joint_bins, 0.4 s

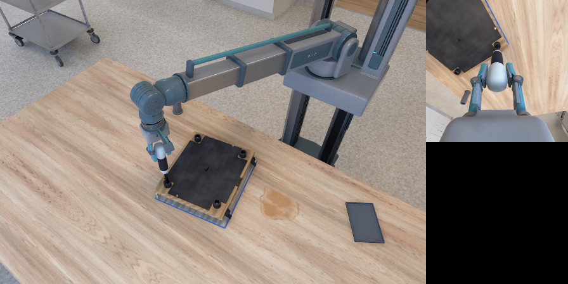R joints 16 100 172 173 0 -100 93, 811 -220 244, -1 1 -100, 94 -33 -1, 36. Torso joints 605. Base. Camera 1216 299 1032, -52 -40 -76, -59 80 -2

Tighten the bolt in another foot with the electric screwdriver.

128 128 128 128 128 128 128 0 128 128 128 128
